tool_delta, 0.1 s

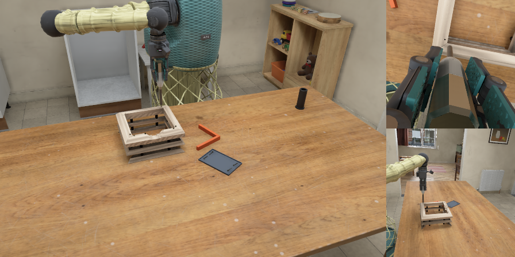R -133 551 1274, 0 100 -1, -97 0 -24, 31. Base. Camera 816, 1 54 84, 100 -1 0

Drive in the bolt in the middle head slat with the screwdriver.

R501499502500500500490 B500500500
